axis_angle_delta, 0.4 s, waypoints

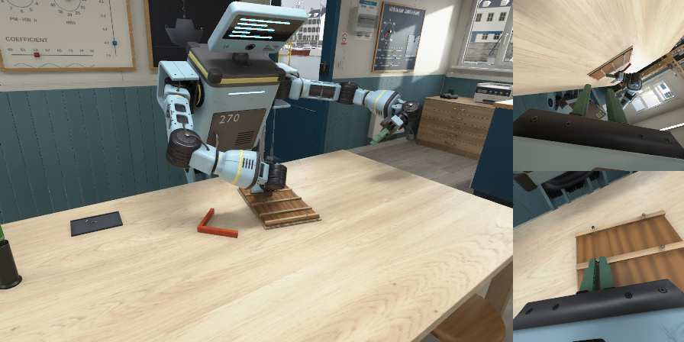R 337 -58 795, -76 20 -62, 26 96 -1, 6. L 466 456 960, -17 -81 -56, 58 -54 60, 28. Base. Camera 1239 -710 1321, -76 54 -37, 57 82 3

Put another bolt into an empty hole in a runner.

right position: 0.1 0.1 -0.1; gripper: 0.0
left position: 0.0 0.0 0.0
